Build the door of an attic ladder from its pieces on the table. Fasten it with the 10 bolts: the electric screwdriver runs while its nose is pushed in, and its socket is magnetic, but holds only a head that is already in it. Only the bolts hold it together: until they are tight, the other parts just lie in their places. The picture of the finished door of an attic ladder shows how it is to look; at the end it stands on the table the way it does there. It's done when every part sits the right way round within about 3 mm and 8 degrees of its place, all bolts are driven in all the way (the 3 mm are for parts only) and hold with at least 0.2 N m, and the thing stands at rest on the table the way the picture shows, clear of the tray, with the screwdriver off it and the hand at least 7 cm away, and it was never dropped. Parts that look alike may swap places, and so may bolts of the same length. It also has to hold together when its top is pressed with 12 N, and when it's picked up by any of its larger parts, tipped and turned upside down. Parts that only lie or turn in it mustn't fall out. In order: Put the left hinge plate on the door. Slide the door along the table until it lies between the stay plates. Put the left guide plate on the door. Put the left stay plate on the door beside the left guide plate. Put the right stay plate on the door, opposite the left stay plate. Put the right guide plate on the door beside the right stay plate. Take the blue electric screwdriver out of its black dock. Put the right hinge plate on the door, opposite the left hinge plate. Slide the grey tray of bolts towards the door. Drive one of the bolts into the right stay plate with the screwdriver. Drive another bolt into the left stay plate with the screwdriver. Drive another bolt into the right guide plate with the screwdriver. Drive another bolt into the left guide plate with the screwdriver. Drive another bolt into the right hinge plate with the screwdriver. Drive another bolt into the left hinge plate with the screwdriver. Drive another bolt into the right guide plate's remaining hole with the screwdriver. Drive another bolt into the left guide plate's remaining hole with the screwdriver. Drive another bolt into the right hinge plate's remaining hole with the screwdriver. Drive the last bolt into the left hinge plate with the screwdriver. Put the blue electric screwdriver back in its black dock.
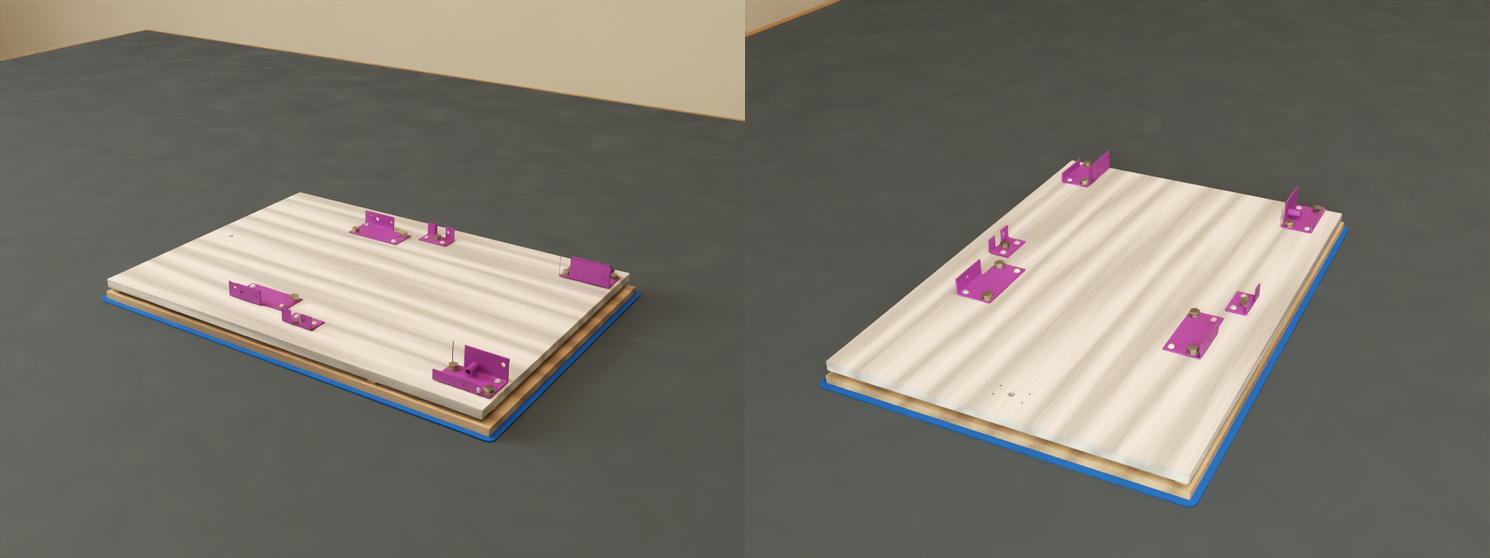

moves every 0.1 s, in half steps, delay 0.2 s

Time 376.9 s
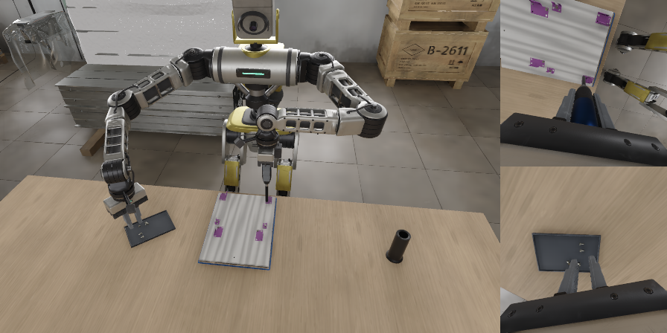C539 R402692420500600500423500436020e390624490 L508670449500600500513500599031e580618448

R506528502 L500508500
R502518501500504500500
hold
hold
hold
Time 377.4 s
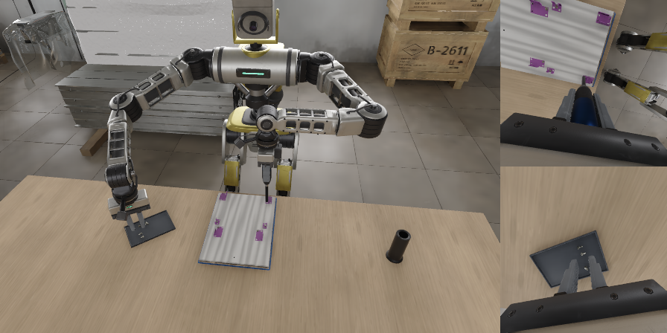C539 R403696420500600500408500462020e391627490 L508670449500600500513500599031e580618448

hold
hold
hold
hold
hold
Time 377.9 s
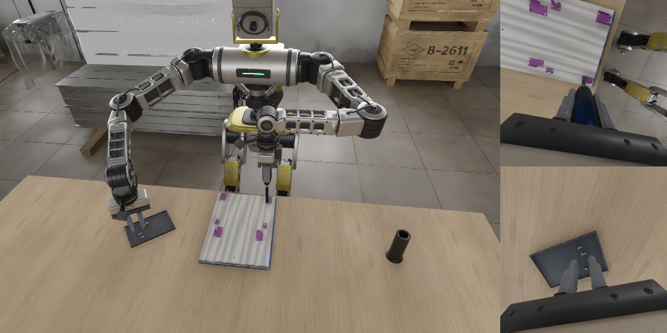C539 R403696420500600500408500462020e391627490 L508671449501600500513500599031e580619448

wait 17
R500504500500500500497
R500516500500504500496 L502498501
R500526500500508500500 L504496502
R498528499500508500500 L501496503
R498524499
R500520500500502500500 L497498501
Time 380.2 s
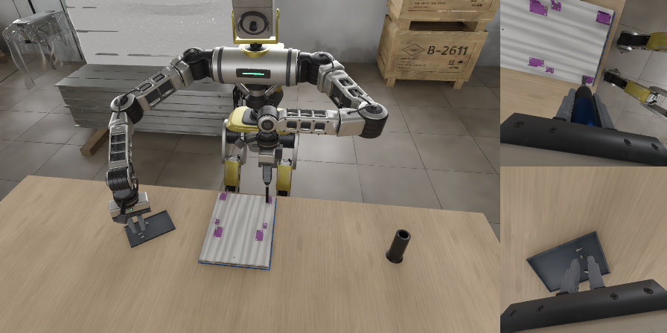C539 R403700420500600500406500465016e392628490 L508671449500600500513500599031e580619449

R502518501 L496498498
L500498496
R500504500500500500497 L501498494
R500502500500500500496 L502500496
L503500497
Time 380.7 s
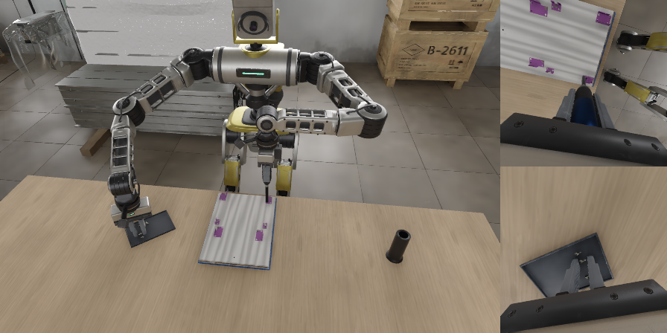C539 R403704420500600500406500466016e393630489 L508671449500600500513500599031e580618448

R498502499500500500497 L504498500
L504498502
L499500502
R502500501 L497502501
R511492505
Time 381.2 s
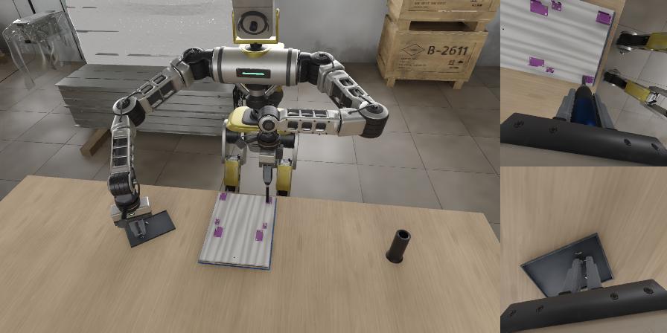C539 R403704420500600500406500466011e393630489 L508671449500600500513500599031e581619449

R523486512500500500496 L498502499
R538488519500500500508
R545498522
R535510515
R517516507500500500515
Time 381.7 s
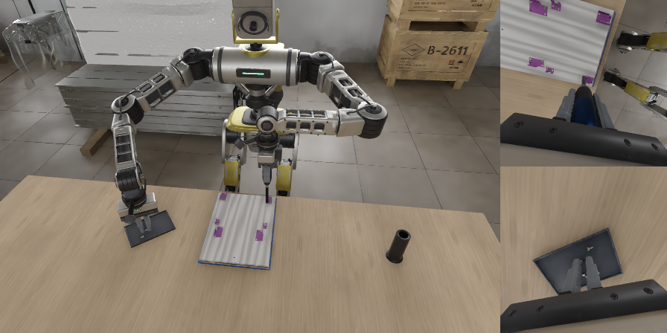C539 R409702423500600500406500466011e392629491 L508671449500600500513500599031e580619448

R506512501500500500506
R501504498500500500497
hold
R500500500500498500497
R498490499500490500500
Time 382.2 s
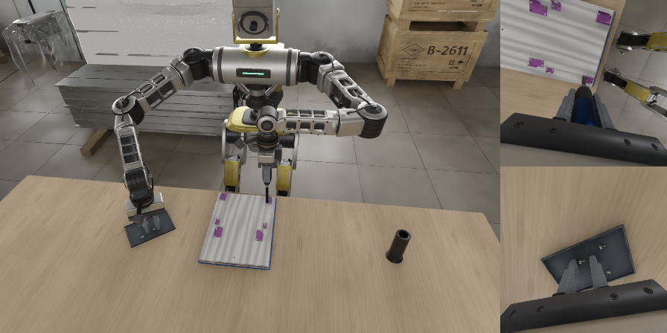C539 R412704424500600500406500466023e392630491 L508671449500600500513500599031e580619448

R498478499500476500500
R497478497500450500497
R497486497500426500500
R497490497500410500500
R495488496500402500497
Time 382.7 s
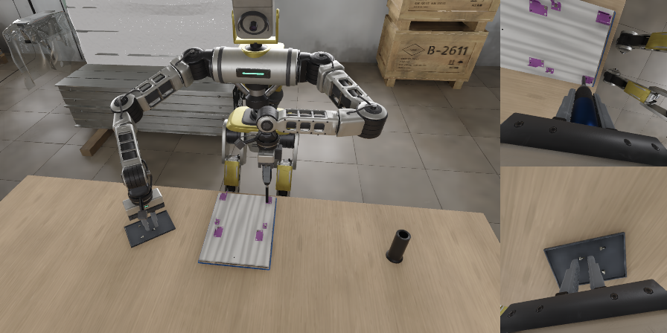C539 R412700424500600500418500443017e391629491 L508671449500600500513500599031e580619448

R495488496500398500500
R495490496500400500500
R496492494500408500500
R496492494500418500500
R499494497500438500500
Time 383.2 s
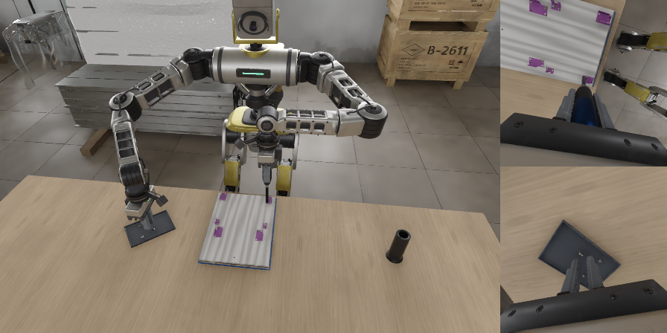C539 R411698423500600500493500400014e391627491 L508671449500600500513499599031e580619448

R498496499500458500503
R498498499500480500500
hold
R501500498500500500497
hold
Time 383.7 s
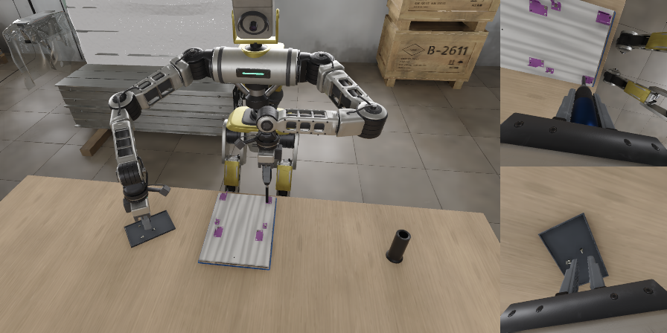C539 R410696422500600500534500406017e391626490 L508671449500600500513500599031e580619448

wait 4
R500500500500500500503
hold
R499500502500500500497
hold
R500502500
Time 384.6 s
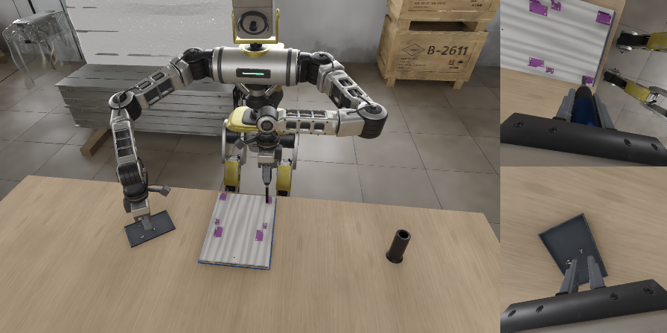C539 R410696422500600500534500406017e391626490 L508671449500600500513500599031e580619448

hold
hold
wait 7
R502510501 L500504500
R503522503500500500497 L500510500
R503530503502500501508 L500514500
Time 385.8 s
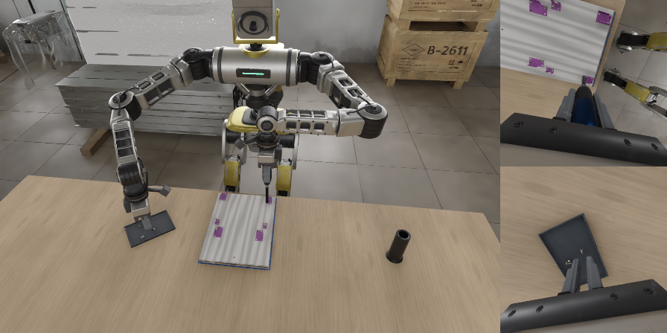C539 R410697422500600500534500406012e391626490 L508671449500600500513500599031e580619448

R501526503500500500497 L500516500
R500522500500500500500 L501514498
R500520500500500500504 L501514498
R501514498 L501516498
L500518500
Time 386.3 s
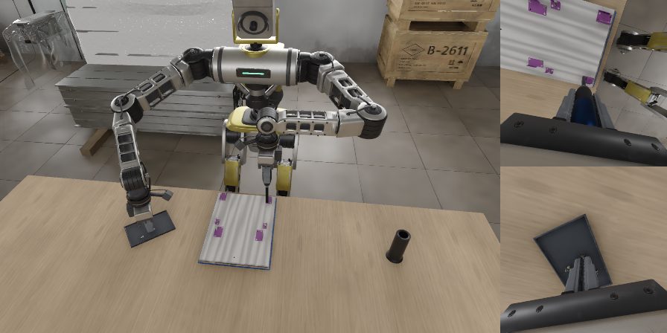C539 R411703423500600500534500406005e392628490 L508672449500600500513500599031e580619449

hold
hold
L501518498
hold
L501518498
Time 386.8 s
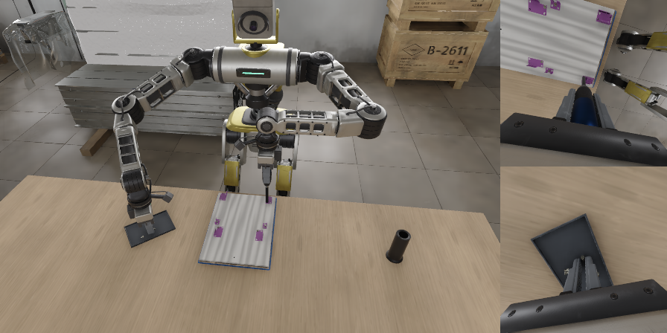C539 R411704423500600500534500406009e392629490 L508672449501600500513500599031e580619448

hold
hold
hold
hold
hold
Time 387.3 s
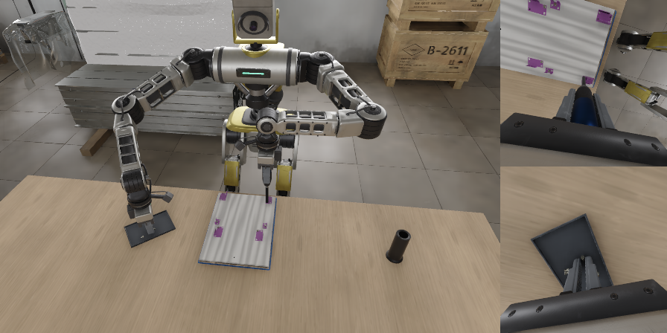C539 R411704423500600500534500406009e392629490 L508672449501600500513500599031e580619448

hold
hold
hold
hold
hold
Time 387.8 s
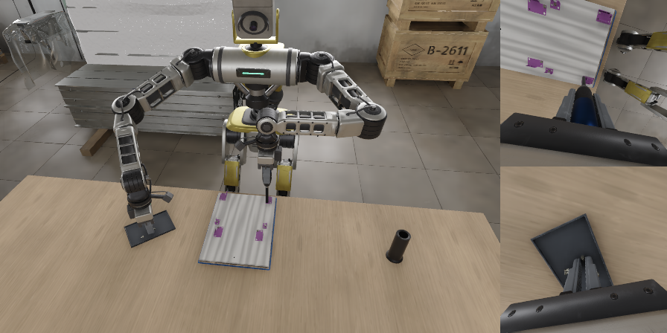C539 R411704423500600500534500406008e392629490 L508672449501600500513500599031e580619448

hold
hold
hold
hold
hold
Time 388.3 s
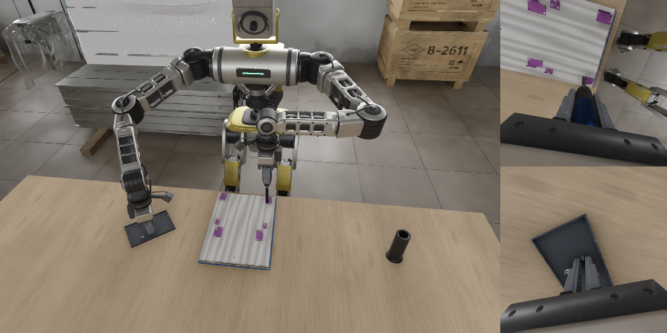C539 R411704423500600500534500406008e392629490 L508673449501600500513500599031e580619449

hold
hold
hold
hold
hold
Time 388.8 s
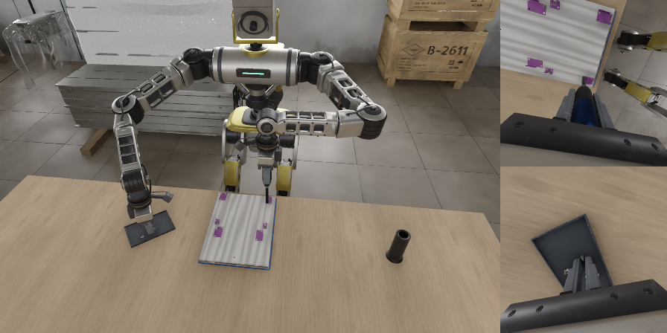C539 R411704423500600500534500406008e392629490 L508673449501600500513500599031e580620449

hold
hold
hold
hold
hold
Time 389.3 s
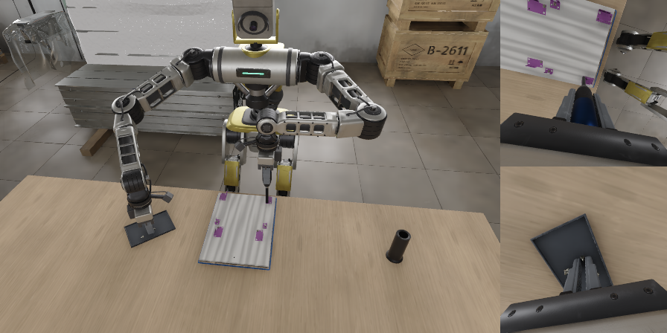C539 R411704423500600500534500406009e392629490 L508673449500600500512500599031e580620449

hold
hold
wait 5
L500510500
R498500499 L500496500
R498498499 L500478500
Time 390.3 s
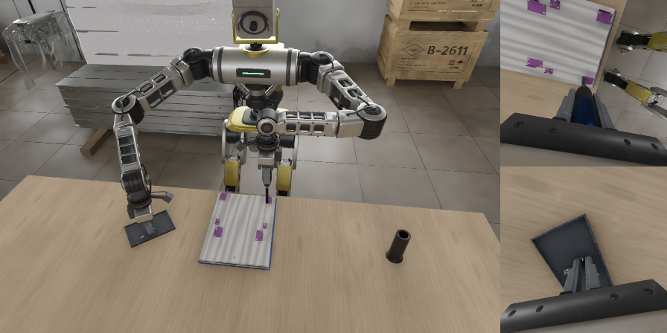C539 R411704423500600500534500406009e392629490 L508673449500600500513500599031e580620449

R498500499 L500460500
R500502500 L500438500
R500504500 L500424500
L493416495
L474428475
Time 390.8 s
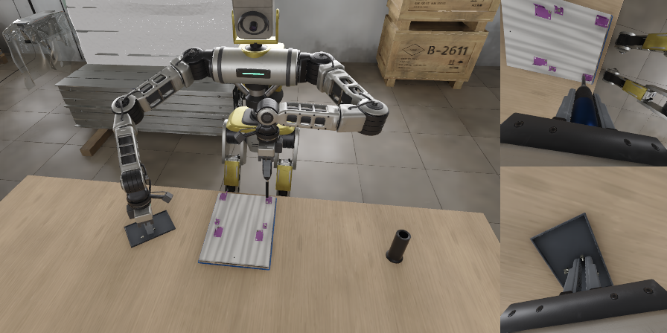C539 R410704423500600500534500406009e392629490 L508663449500600500513500599031e580616448

L453446453
L439472439
L434490432
L432500427
L429502423
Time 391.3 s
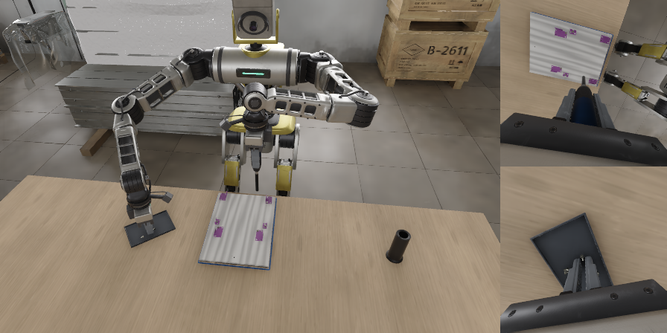C539 R410704423500600500534500406009e392629490 L498649439501600501513499599031e570608445

L427502422
L428500425
L434498432
L443498440
L460506456
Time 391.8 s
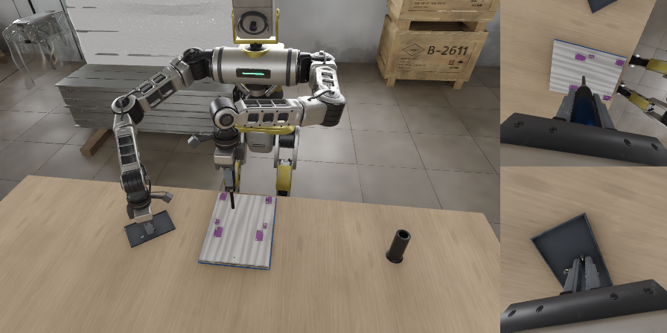C539 R410704423500600500534500406008e392629490 L479649420501600501513499599031e548605444

L476510474
L490508487
hold
hold
hold
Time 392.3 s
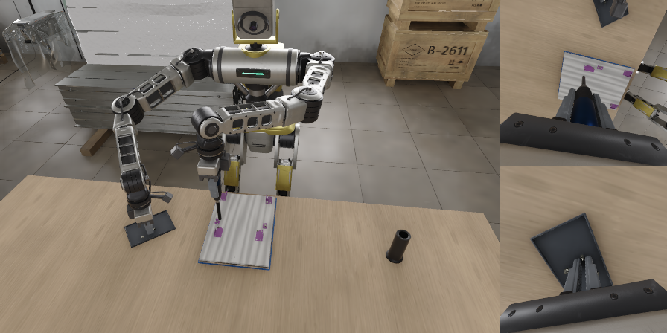C539 R410704423500600500534500406008e392629490 L471650412500600500513500599031e533604447

hold
L500500500
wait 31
R500504500500500500497
hold
R500504500500500500497
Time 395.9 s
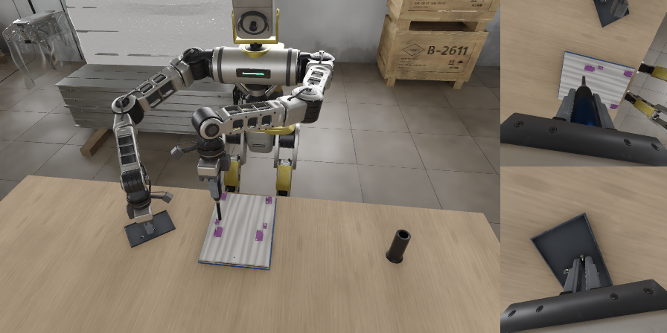C539 R410704423500600500534500406006e392629490 L471650412500600500513500599031e533604447

hold
hold
R500504500500500500508
hold
hold
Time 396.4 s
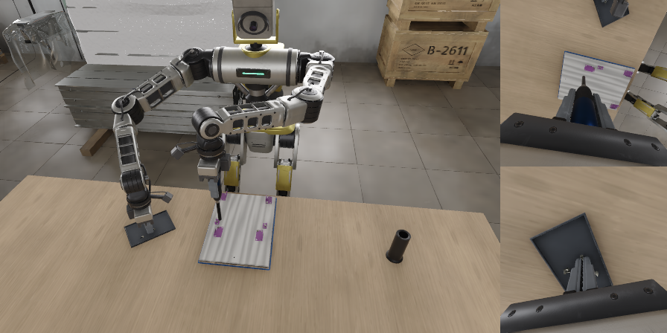C539 R410704423500600500534500406002e392629490 L471650412500600500513500599031e533604447

R500500500500500500508
R500486500
R504466502
R516446498498504495500
R533440495495508487500
R566454489487522459500e479492524
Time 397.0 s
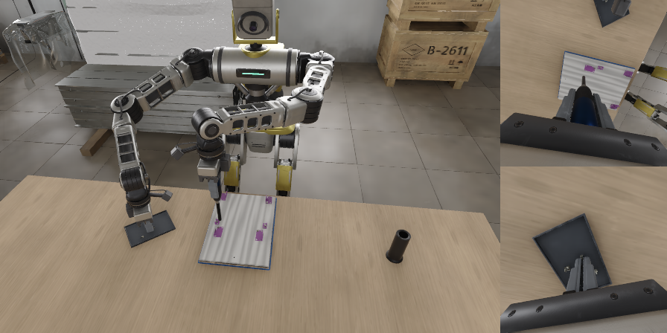C539 R411701423500600500534500406002e391628490 L471651412500600500513500599031e533604447

R600474487479538432500
R610484487478544416500
R610484487483542410500
R609482484489538406500
R608482484494534404500
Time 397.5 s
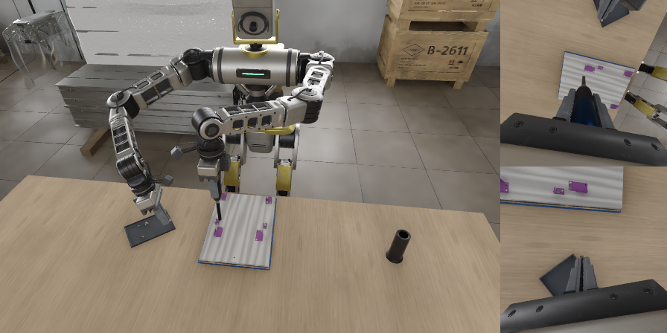C539 R430691420539590482506478403002e386629497 L471650412500600500513500599031e533605447

R605482485499530402500
R600484485502524405500
R589492482503514427500
R577500479501508452500
R558504482500504476500
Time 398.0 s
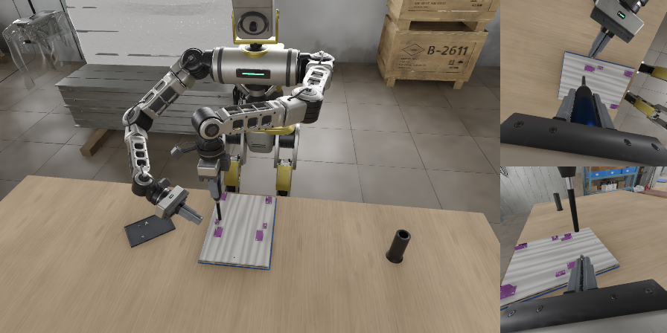C539 R458686416586531460461490408002e393651506 L471650412500600500513500599031e533604447

R539508486
R517504490
hold
hold
hold
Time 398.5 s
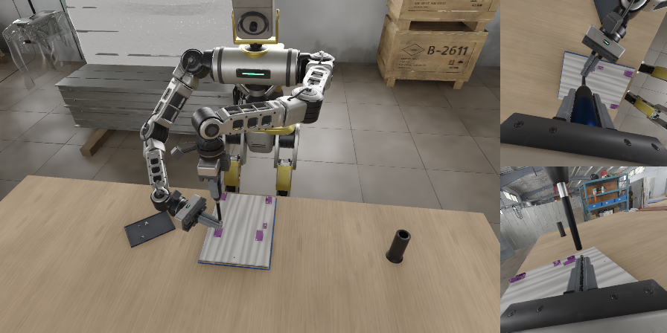C539 R471687411590512457457500410002e405660502 L471650412500600500513500599031e533604447

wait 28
L500500500
L501504498
L499508497
L499510497
R502498501 L500510500
L502510501
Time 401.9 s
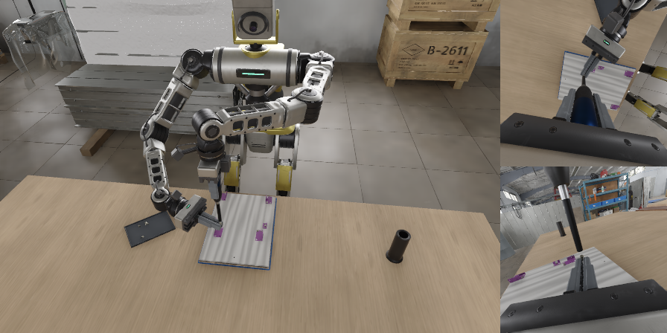C539 R472687411590512457457500410002e405660502 L471651412500600500513500599031e533605447

L502510501
L500512500
L500516500
R500496500501500498508 L500516500
L500512500
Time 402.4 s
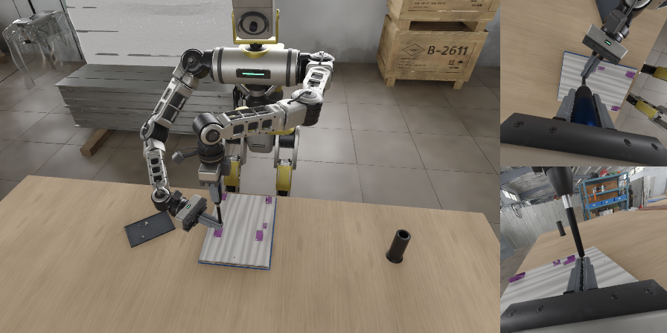C539 R472687412589513457457500410003e405660502 L471654412500600500513500599031e533606447

hold
hold
L502502501
L502500501
L502498501
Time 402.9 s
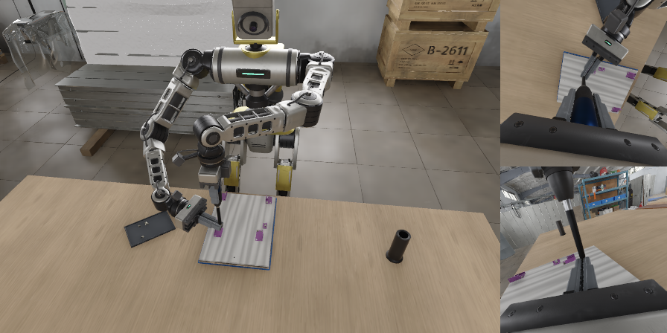C539 R472687412589513457457500410002e405660502 L471656411500600500513500599031e534607447

L500500500
hold
hold
hold
hold
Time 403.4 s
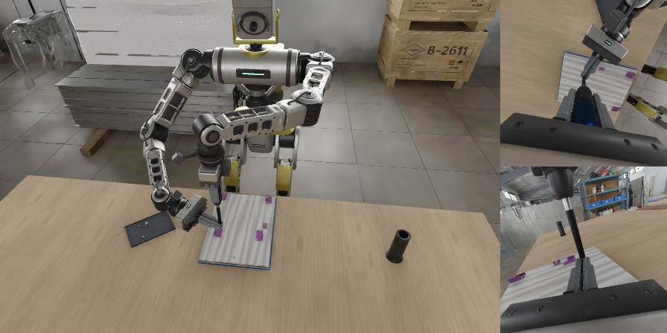C539 R472687412589513457457500410002e405660502 L471655411500600500513500599031e533607447

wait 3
L500498500
L500490500
L500484500
L500478500
L500480500
hold
hold
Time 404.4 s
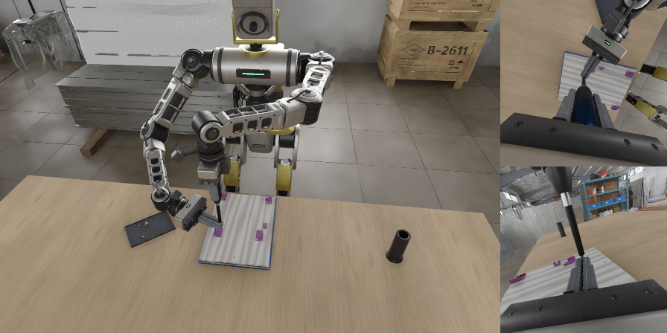C539 R472686411590512457457500410002e405660502 L471652411500600500513500599031e533605447

hold
hold
hold
R500500500497500497500
R501500498494500489500
R503500499494500489500
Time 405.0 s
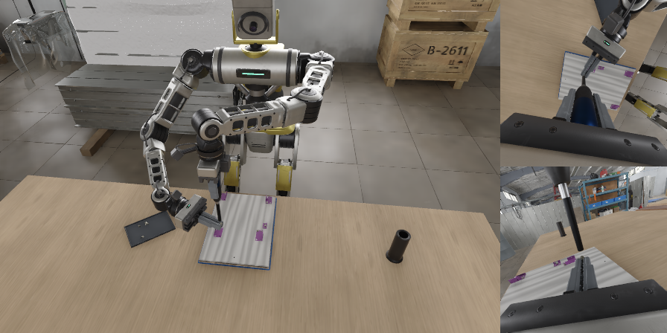C539 R472686412590512457457500410002e405660502 L471651411500600500513500599031e533605447

hold
hold
hold
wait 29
L502504501
L504510502
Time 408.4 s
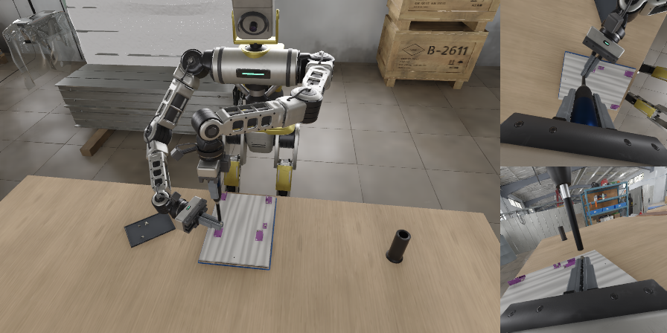C539 R472686411590505457457500410002e408663503 L471651411500600500513500599031e533605447

L504514500
L502512501
L500510500
L498508499
L498508499
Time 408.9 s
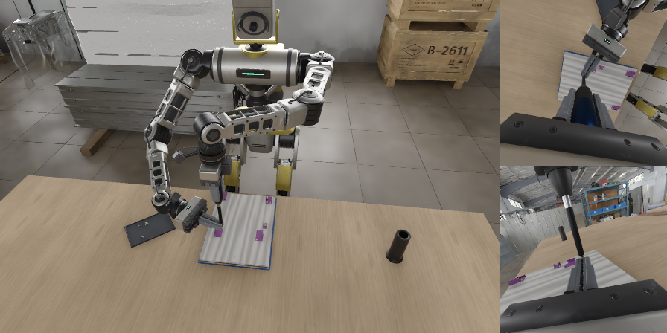C539 R472686411590506457457500410002e408663503 L472654412500600500513500599031e534606447

L499510502
L499510502
L500510500
hold
hold
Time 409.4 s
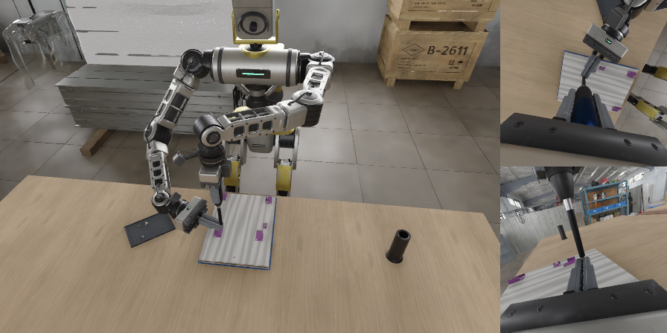C539 R472687412590506457457500410002e408663503 L472655411500600500513500599031e534607447

L502502501
L502498501
L502498501
L501500503
R499496502499500497500
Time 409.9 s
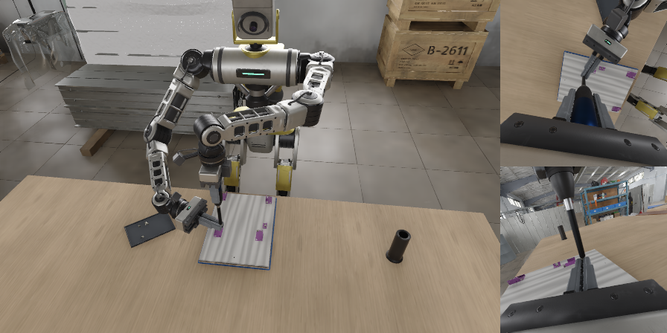C539 R472687411590506457457500410002e408662503 L471655411500600500513500599031e534607447

L502502501
R500498500
hold
hold
hold
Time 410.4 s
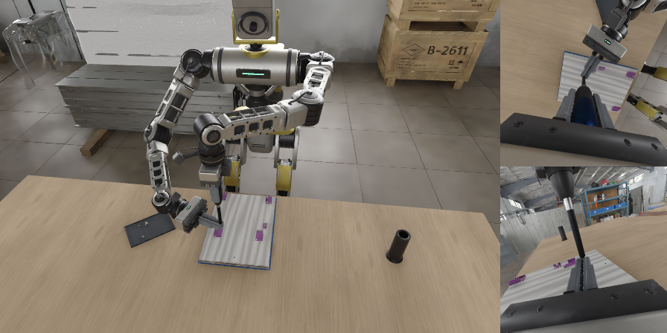C539 R472687411590505457457500410002e408663503 L471654411500600500513500599031e534607447

hold
L500498500
L500490500
L500484500
L499478502
L499480502
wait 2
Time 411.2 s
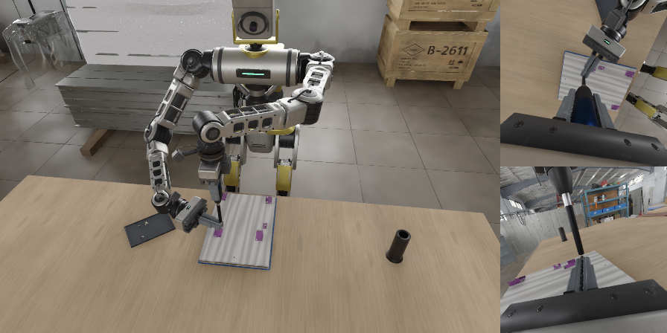C539 R472686411590505457457500410002e408663503 L471652411500600500513500599031e533605447

hold
hold
hold
R499502502504500506500
R497502501506500516500
R498498499509500519500
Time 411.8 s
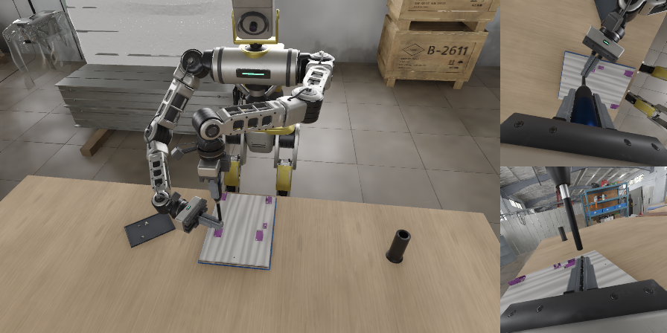C539 R472686411590505457457500410002e408663503 L471651412500600500513500599031e533604447

R497500501509500519500
R497500501505500513500
hold
hold
hold
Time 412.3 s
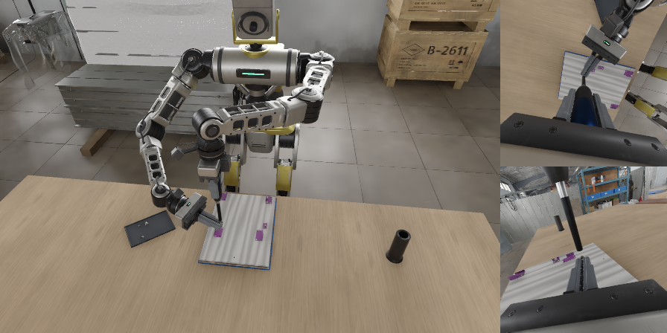C539 R471686412588521458457500410002e402657502 L471651412500600500513500599031e533604447

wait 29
L500502500
L497506501
L497510501
L499510502
L502510501
L500510500
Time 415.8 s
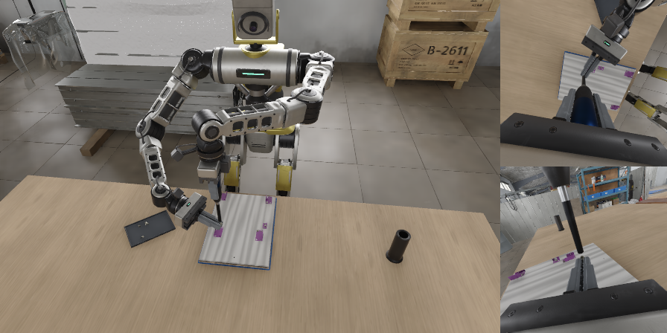C539 R471686412588520458457500410002e402657502 L471652412500600500513500599031e533605447

L498512499
L497512501
L500510500
L500510500
L500510500
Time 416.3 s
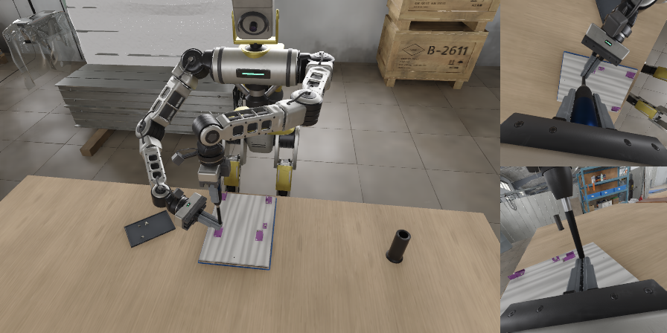C539 R471687412588521458457500410002e402657502 L471655412500600500513500599031e533607447

hold
L502504501
L501498503
L501496503
L499498502
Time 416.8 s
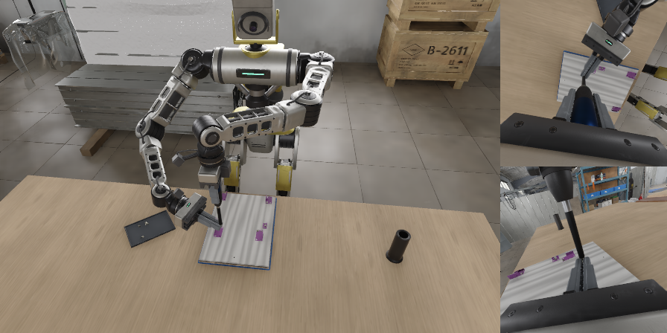C539 R471687412588522458457500410002e402657501 L471656412501600500513500599031e533607447

L499500502
hold
hold
hold
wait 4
L500500500
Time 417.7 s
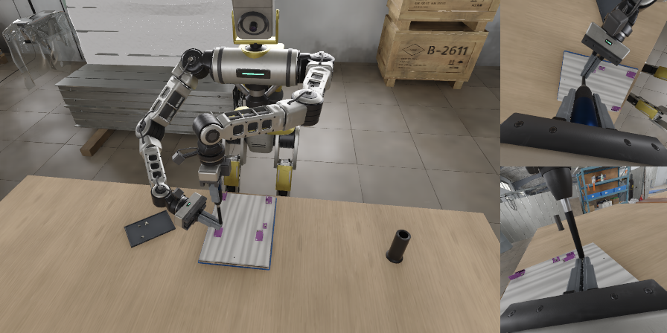C539 R471687412588521458457500410002e402657502 L471655412501600500513500599031e534606447

L500496500
L500488500
L499482502
L500476500
L500480500
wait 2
